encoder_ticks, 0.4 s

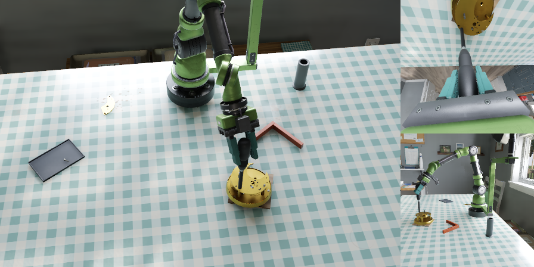R joints -19 9 -10 108 4 32 -24, 481 98 982, 55 16 -82, -28 96 0, 39. Camera 1229 -98 1974, -64 7 -76, 11 99 0
1832,2156,1933,3277,2089,2417,1774,39

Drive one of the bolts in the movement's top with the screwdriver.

1833,2159,1934,3279,2094,2416,1771,29
